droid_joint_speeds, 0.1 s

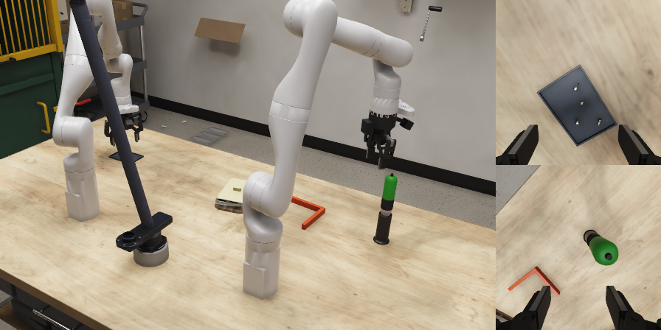R joints -12 16 12 95 -4 69 -17, 448 -476 267, 1 1 -100, -67 -74 -1, 62. L joints -25 34 2 109 -2 37 147, 441 512 72, 0 0 -100, -87 50 0, 85. Camera -912 -861 917, 77 46 -45, 52 -85 2

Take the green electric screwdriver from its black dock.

[-0.11, 0.14, 0.21, -0.23, -0.05, 0.13, -0.44, 0.27, 0.00, 0.00, 0.00, 0.00, 0.00, 0.00, 0.00, 0.00]
